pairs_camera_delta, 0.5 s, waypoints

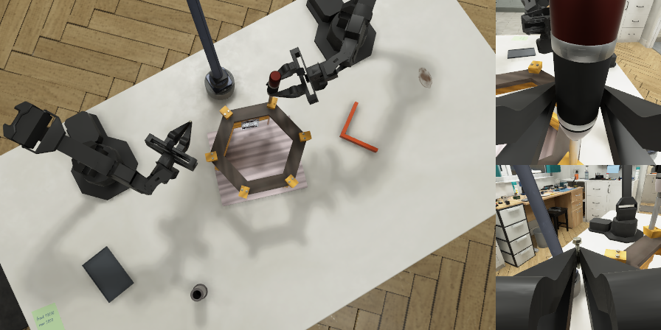R -161 -108 1188, 49 -82 31, 87 48 -12, 2. L 66 -204 1155, -91 34 23, -31 -94 17, 30. Camera 1414, 0 -19 -98

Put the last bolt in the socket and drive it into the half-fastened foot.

R: position x=+0 y=+0 z=+0 rotation rx=+0.0 ry=-0.1 rz=+0.0 grip=-2 | L: position x=-1 y=-1 z=-4 rotation rx=+0.0 ry=+0.3 rz=-1.0 grip=-4
